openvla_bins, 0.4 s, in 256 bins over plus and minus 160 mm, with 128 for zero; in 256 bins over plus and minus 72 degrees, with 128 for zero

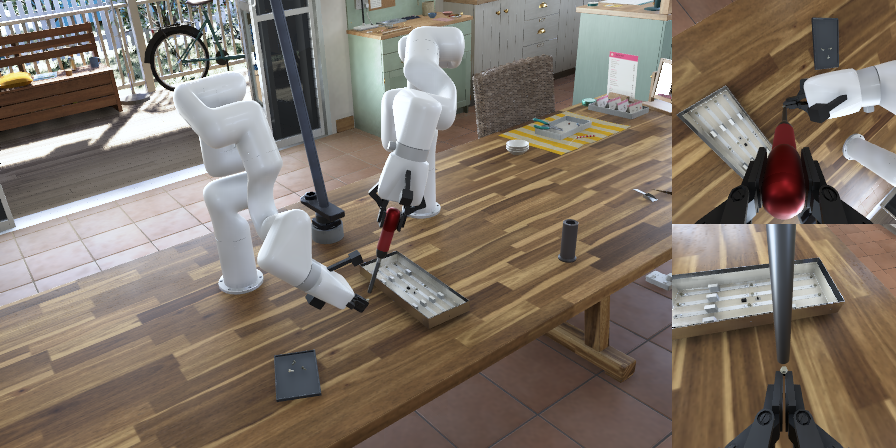R 51 189 1493, 74 46 50, 32 41 -85, 2. L 129 -14 1426, -23 91 34, -97 -22 -9, 35. Camera 920, -8 -88 -46

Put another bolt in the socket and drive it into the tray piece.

130 118 123 128 128 128 5 128 128 128 128 128 128 0
